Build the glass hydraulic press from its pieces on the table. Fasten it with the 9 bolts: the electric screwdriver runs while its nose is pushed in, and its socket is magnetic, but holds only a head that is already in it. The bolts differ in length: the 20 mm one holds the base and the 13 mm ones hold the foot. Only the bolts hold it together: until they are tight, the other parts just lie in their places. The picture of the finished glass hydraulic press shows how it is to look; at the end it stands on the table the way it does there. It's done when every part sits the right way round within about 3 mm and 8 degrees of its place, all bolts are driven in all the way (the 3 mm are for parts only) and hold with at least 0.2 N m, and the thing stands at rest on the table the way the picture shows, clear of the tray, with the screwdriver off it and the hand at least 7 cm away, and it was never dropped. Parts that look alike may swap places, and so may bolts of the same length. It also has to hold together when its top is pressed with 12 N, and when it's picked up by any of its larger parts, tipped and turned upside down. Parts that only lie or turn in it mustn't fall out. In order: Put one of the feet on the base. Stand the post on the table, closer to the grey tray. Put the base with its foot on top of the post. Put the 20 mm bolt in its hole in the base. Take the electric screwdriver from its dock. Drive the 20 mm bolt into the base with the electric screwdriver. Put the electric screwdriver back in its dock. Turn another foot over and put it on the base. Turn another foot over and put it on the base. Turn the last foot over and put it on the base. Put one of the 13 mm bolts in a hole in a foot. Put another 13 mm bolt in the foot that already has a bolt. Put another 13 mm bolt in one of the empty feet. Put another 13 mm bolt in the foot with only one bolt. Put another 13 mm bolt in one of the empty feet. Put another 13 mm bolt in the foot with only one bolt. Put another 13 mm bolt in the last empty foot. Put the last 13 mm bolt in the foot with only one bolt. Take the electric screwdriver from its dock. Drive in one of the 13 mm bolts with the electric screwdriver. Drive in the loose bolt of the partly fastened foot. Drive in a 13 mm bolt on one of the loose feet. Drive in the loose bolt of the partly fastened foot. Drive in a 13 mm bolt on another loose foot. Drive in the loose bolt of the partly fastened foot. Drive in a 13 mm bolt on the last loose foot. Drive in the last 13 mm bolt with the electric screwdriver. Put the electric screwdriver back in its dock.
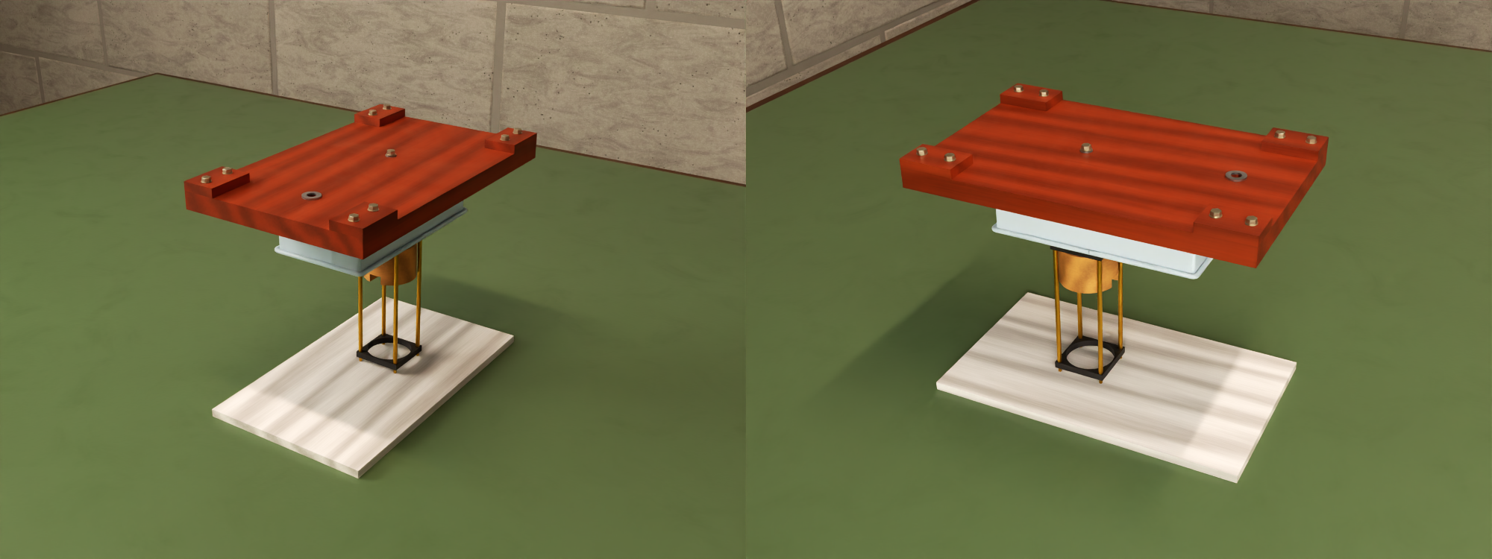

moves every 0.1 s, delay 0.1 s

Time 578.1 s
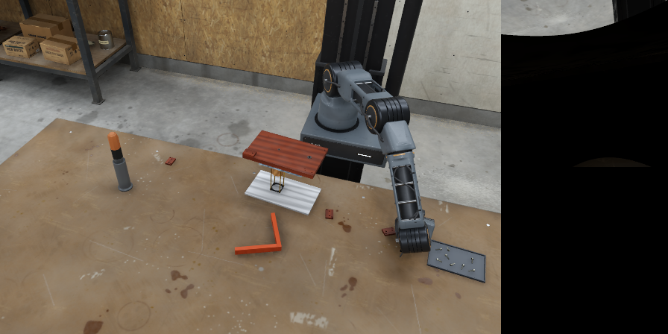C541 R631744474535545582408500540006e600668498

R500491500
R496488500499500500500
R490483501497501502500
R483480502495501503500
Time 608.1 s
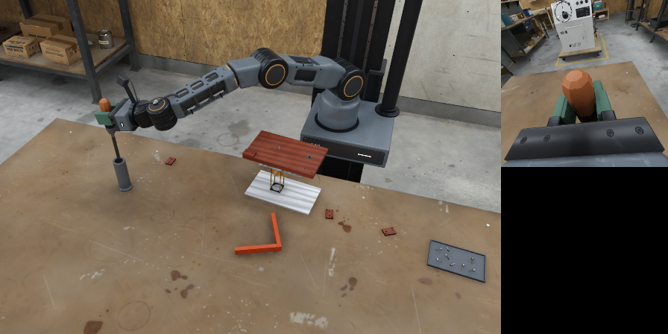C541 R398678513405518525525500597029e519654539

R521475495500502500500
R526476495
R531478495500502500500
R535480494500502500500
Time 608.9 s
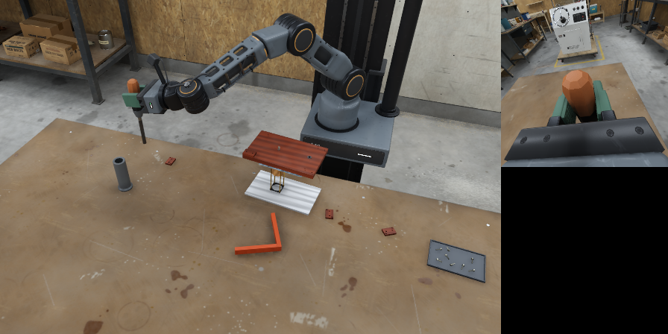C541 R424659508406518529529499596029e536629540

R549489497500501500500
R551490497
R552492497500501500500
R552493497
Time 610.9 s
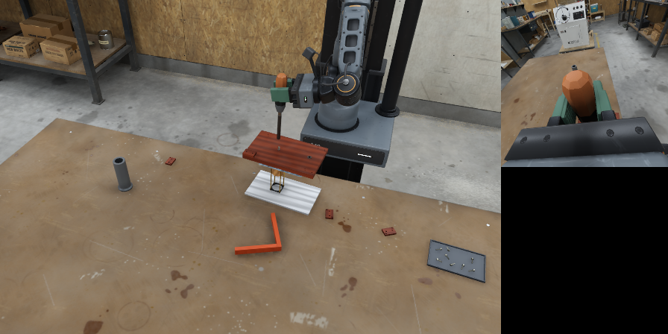C541 R522656508405518525526500597029e583603567

R500513499
R500508499
R500503500
R500501500
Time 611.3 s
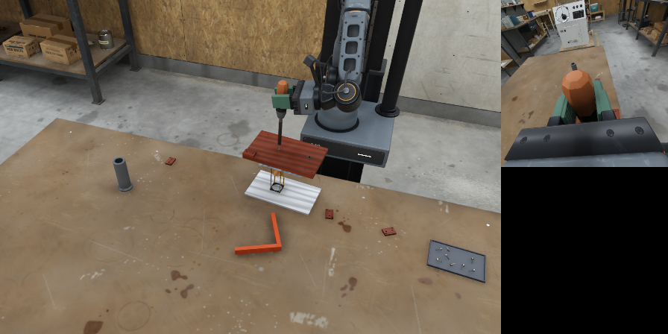C541 R523661508405517525526500597029e582604564

hold
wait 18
R500501500
R500503500
R500506500
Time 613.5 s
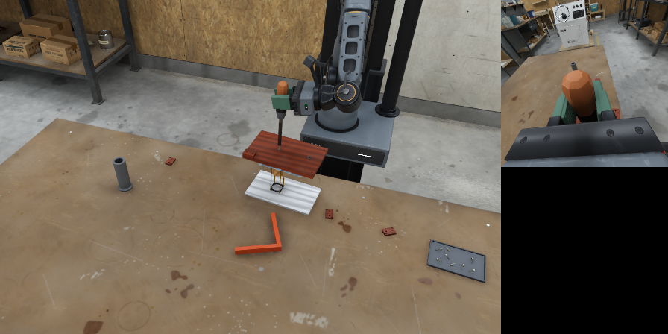C541 R523661508405518525526500597029e582604564

R500507500
R500506500
R500505500
R500504500
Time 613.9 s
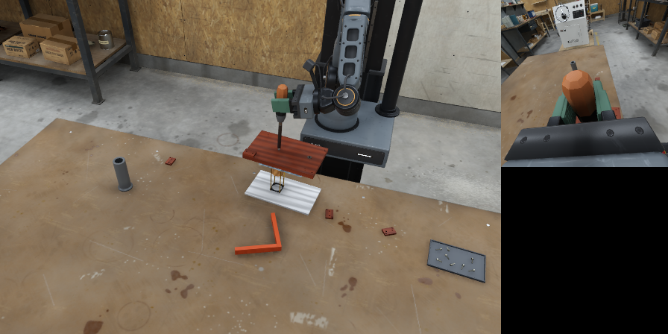C541 R523664508405517525526499597029e582604562

hold
hold
hold
R500503500
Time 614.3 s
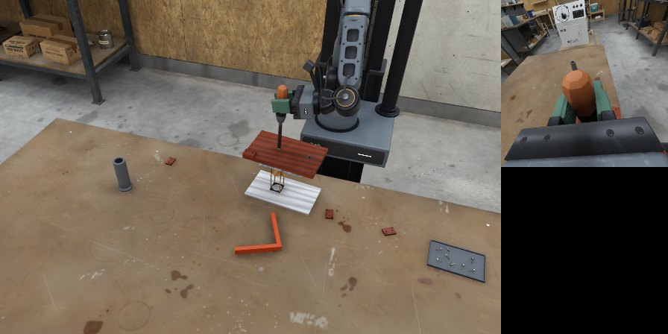C541 R523664508405517525526499597029e582604562

hold
hold
hold
hold
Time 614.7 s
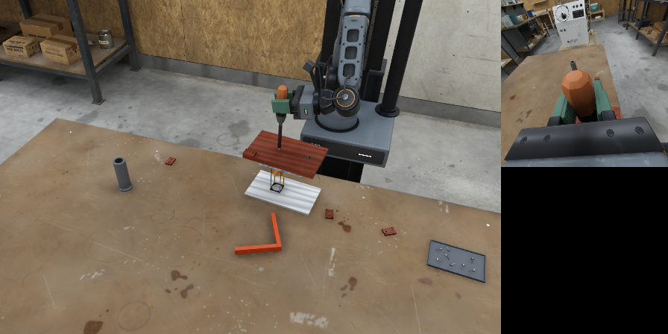C541 R523665508405517525526499597029e582604561

hold
hold
hold
hold
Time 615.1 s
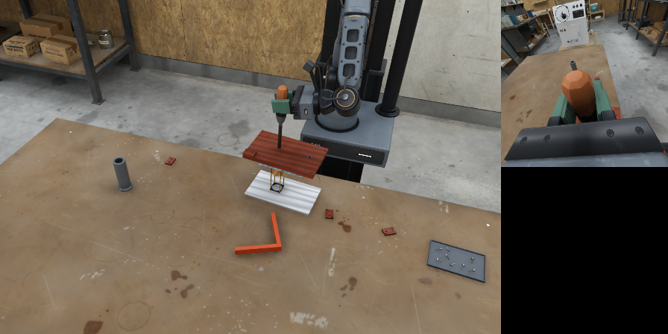C541 R523665508405517525526499597029e582604561

hold
hold
hold
R499503500
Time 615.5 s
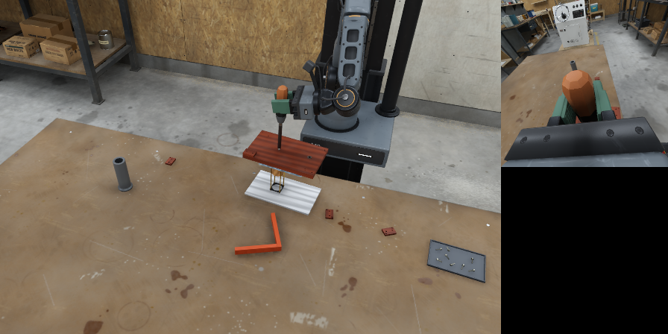C541 R523665508405517525526499597029e582604561

R500503501
hold
hold
hold
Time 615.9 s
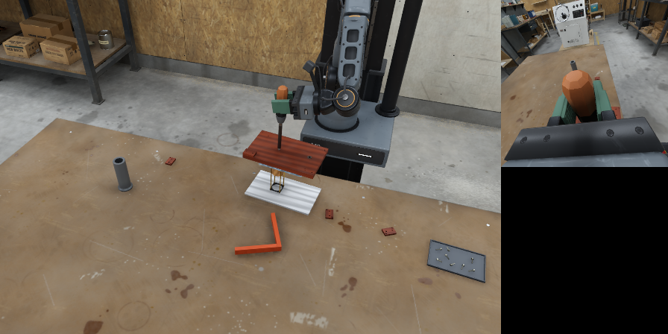C541 R523665509405517525525500597029e582604562

hold
R499503500
hold
hold
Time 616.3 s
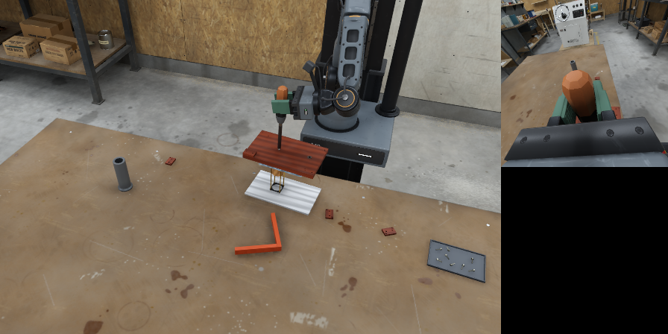C541 R523665509405517525525500597029e582604561

R500502500
hold
hold
R500503500
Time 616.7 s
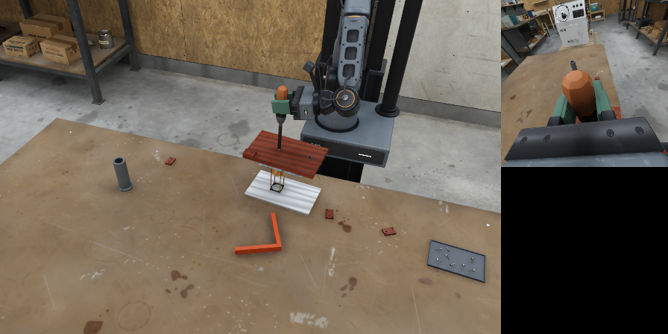C541 R523665509405517525525500597029e582604561

hold
hold
hold
hold
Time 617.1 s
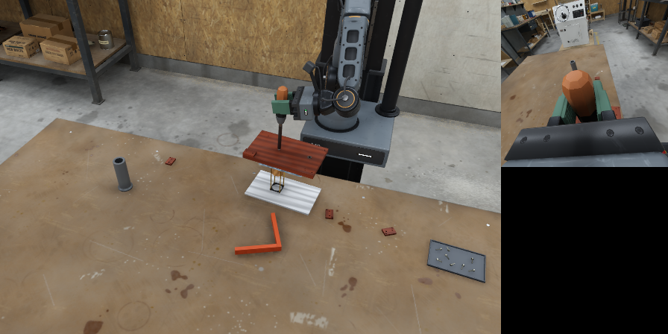C541 R523665509405517525526500597029e582604561

R499503500
hold
hold
hold
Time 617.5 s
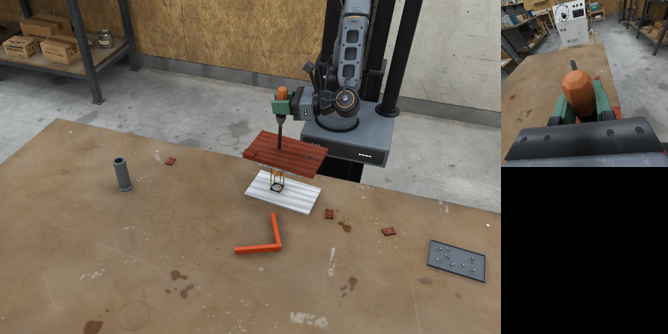C541 R523666509405518525525500597029e582604561

hold
R500503500
hold
hold
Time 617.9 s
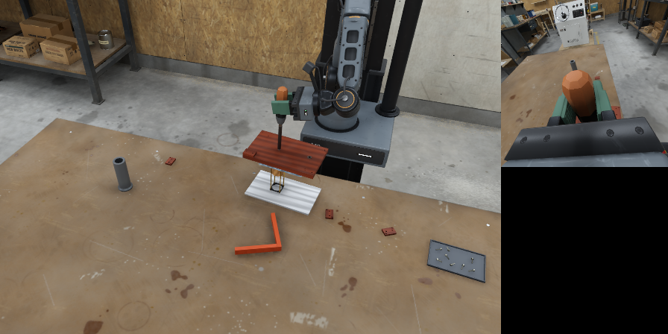C541 R523666509405517525525500597029e582604561

hold
hold
hold
hold
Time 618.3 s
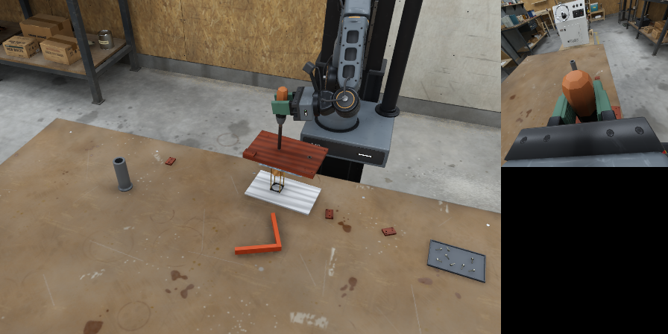C541 R523666509405517525525500597029e582604561

R500503500
hold
hold
hold
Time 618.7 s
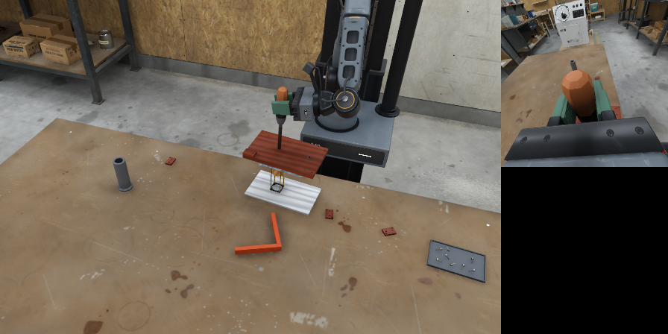C541 R523666509405517525526500597029e582604561

hold
R499503500
hold
hold
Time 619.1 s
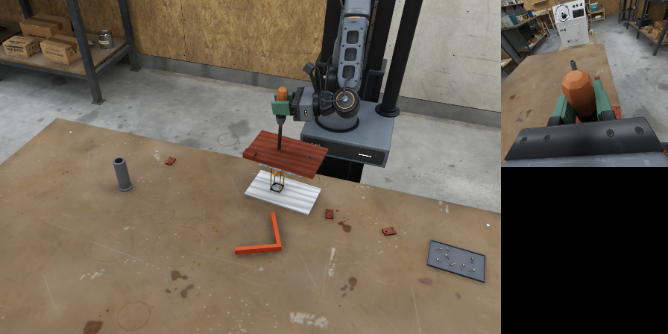C541 R523666509405517525525500597029e582604561

hold
hold
R500503500
hold
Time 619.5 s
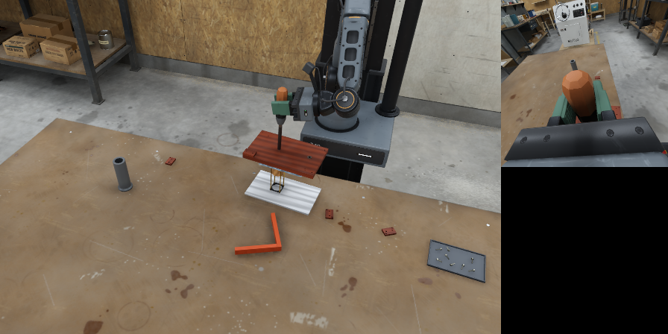C541 R523666509405517525525500597029e582604561

hold
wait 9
R500501499500498500500
R499498499500495500500
R499495499500495500500
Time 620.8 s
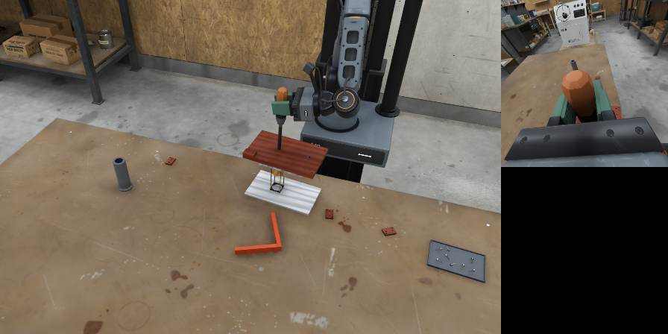C541 R523666508404517523524500597029e582604561

R500493500
R500490500
R500490500
R500494500
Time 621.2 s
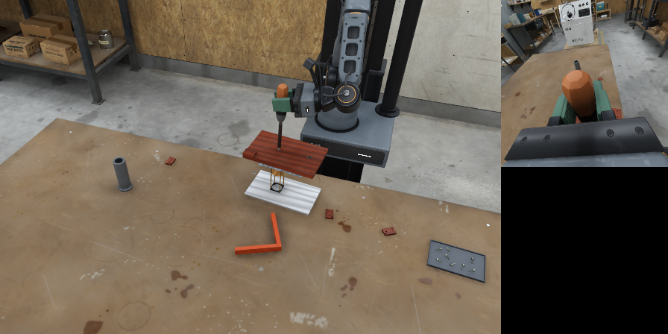C541 R523663508404517520520500598029e583604565

R500497500
hold
hold
hold
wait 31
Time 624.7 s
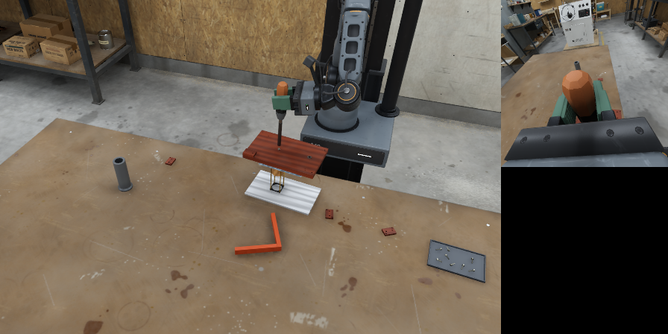C541 R522662508404517520520500598029e583603566

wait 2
R500499500
R501496500
R497494500
R489493499
R479493497
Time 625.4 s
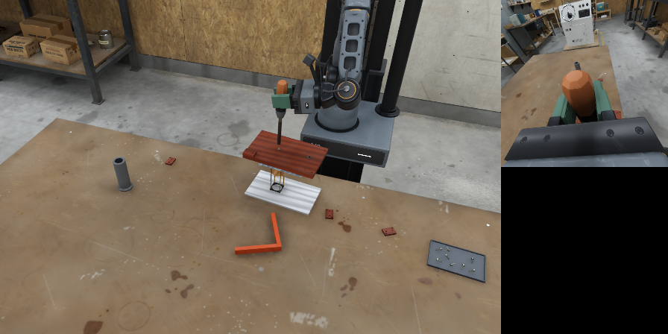C541 R522660508404517520520500598029e583603566

R472494496
R466495496
R461495496500500500500
R456494496
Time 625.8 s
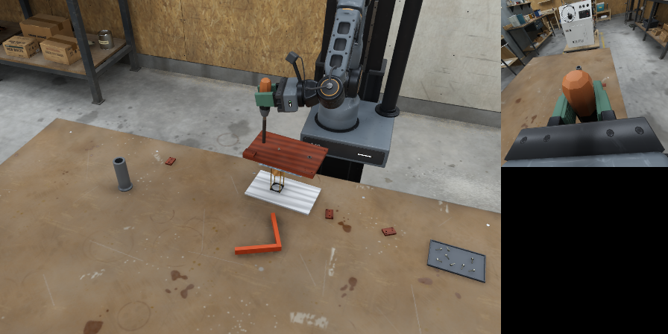C541 R509658507404517520521500598029e581604564

R454495496500500500500
R451496496
R449497497
R447497498500499500500
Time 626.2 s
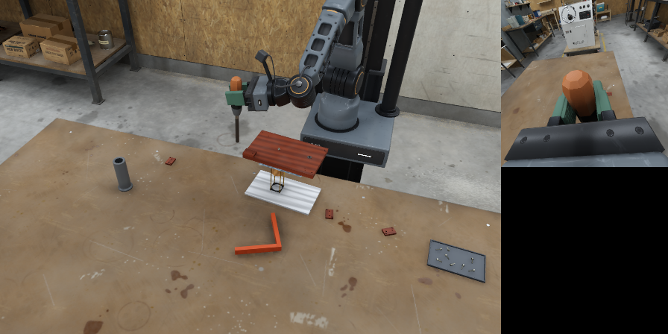C541 R488656505404517521521500598029e576605558

R447497498
R446498498
R446499499500498500500
R446500501
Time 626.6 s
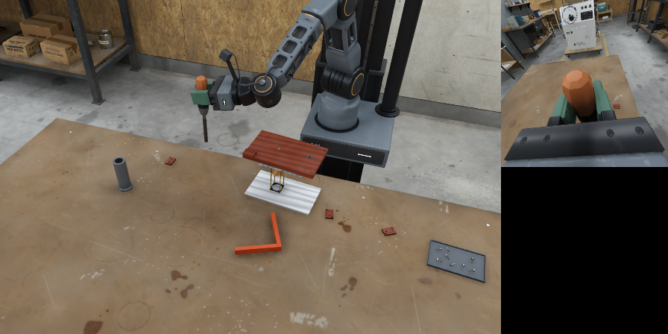C541 R465655504404517520521499598029e566608552

R447500503500498500500
R447502503500497500500
R447503503500497500500
R448505503500497500500
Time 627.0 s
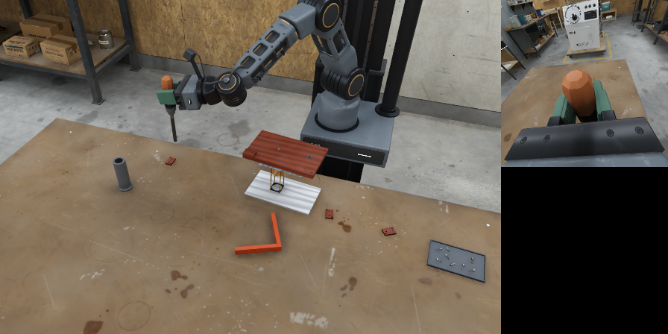C541 R443656506403517517518499598029e553614547

R451507504500497500500
R453509505500497501500
R455511506500497501500
R457513505500496500500
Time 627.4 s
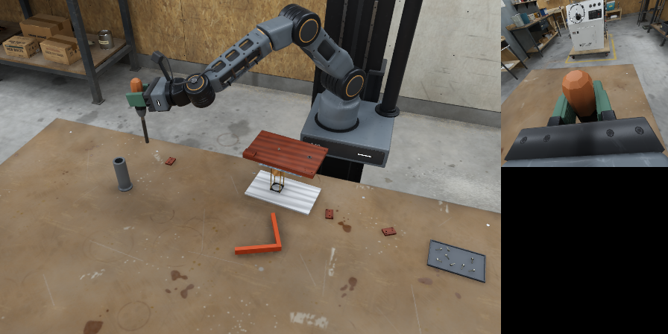C541 R421660507402517514514499599029e540624544

R460514506500496500500
R464517506500496500500
R469520505499497500500
R474522505499497500500
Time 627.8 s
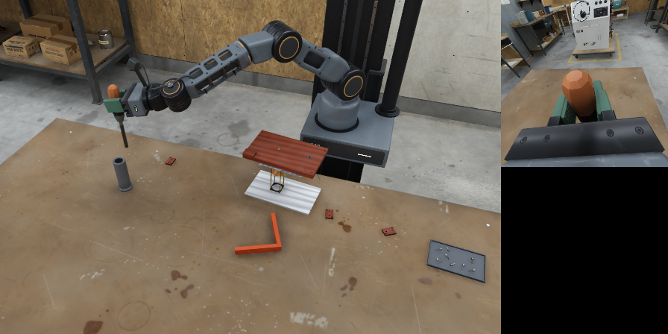C541 R405666510402517509509499600029e528635543

R480526505
R487530503500498500500
R495534500
R499536500
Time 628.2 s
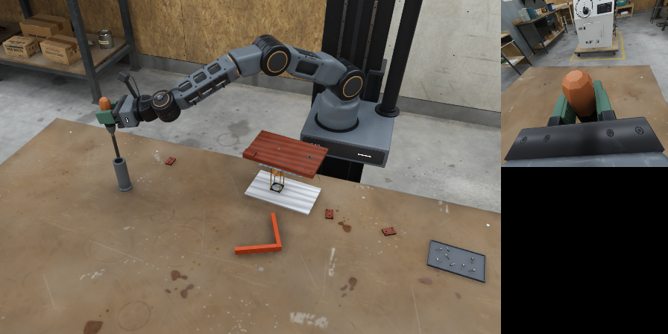C541 R397678512402517506506500600029e521646543

R501538500
R501537500
R501535500
R500530500
